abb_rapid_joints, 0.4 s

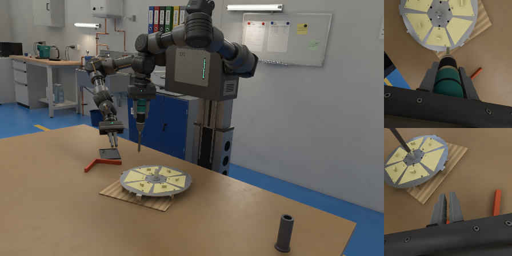R joints 69 51 -114 112 -2 -11 -114, 486 -148 873, 37 71 -60, 88 -48 -2, 7. L joints 110 3 -108 99 -70 17 64, 486 23 1047, 1 -1 -100, 85 -53 1, 36. Torso joints 790. Base. Camera 1362 953 1353, -77 -58 -26, -61 79 7
T_ROB_R: MoveAbsJ [68.8,50.7,-113.6,112.1,-1.9,-10.8,-113.8], vmax, fine, tool0;
T_ROB_R: g_MoveTo 7.1;
T_ROB_L: MoveAbsJ [110.1,3.0,-108.5,98.9,-69.7,16.6,64.0], vmax, fine, tool0;
T_ROB_L: g_MoveTo 35.6;
Set_torso [790.3];
Set_base [0.0,0.0,0.0];

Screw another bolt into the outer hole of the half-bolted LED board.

T_ROB_R: MoveAbsJ [85.1,47.1,-120.8,118.5,-40.4,-23.7,-75.6], vmax, fine, tool0;
T_ROB_R: g_MoveTo 8.5;
T_ROB_L: MoveAbsJ [110.5,16.4,-112.0,112.2,-68.3,12.1,54.5], vmax, fine, tool0;
T_ROB_L: g_MoveTo 0.0;
